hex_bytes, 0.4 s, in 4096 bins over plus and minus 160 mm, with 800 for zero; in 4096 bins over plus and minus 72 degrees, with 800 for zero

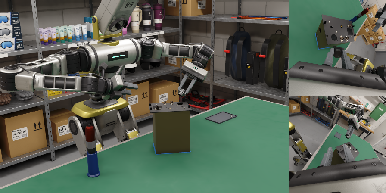R -68 391 1361, 70 29 65, 65 -62 -43, 34. L 155 430 1462, -54 71 -46, -84 -43 33, 24. Base. Camera 1420, -1 30 95, 100 4 0

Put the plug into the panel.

8758719FA714930904B069CCBC49406119FB697FFF800800800
